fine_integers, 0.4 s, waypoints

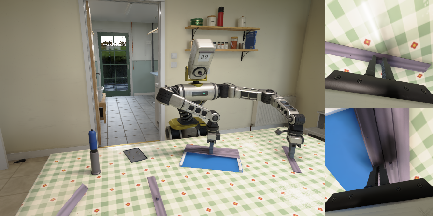R 393 -52 27, 0 1 -100, -86 51 0, 7. L 545 360 19, 1 0 -100, -80 60 -1, 17. Base. Camera 1320 -600 554, -93 26 -25, 27 96 0
39272,-5240,2672,-15552,27248,68,656,54486,35958,1919,-14034,28055,-63,1656,0,0,0

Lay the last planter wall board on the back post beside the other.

39272,-5242,2563,-15552,27248,69,1900,54481,35962,2867,-14041,28059,-68,0,-24,1,0
